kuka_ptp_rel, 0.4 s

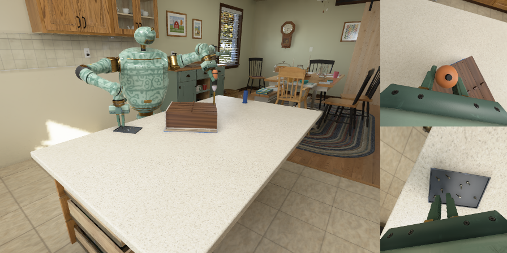R joints 98 39 -104 85 -117 87 -147, 567 -235 800, 0 0 -100, 21 98 0, 13. L joints 132 56 -110 99 107 -99 102, 602 371 1047, 45 26 -85, 49 -87 0, 35. Torso joints 239. Base. Camera 1854 -268 1240, -88 33 -35, 35 94 0

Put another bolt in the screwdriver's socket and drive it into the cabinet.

R: PTP_REL {A1 0.58, A2 0.28, A3 0.06, A4 0.56, A5 -0.03, A6 0.42, A7 0.05}
L: PTP_REL {A1 -2.05, A2 0.43, A3 3.53, A4 -0.10, A5 0.12, A6 -2.38, A7 0.47}
L: GRIP(0.0)
SET_torso({t1 -3.4})
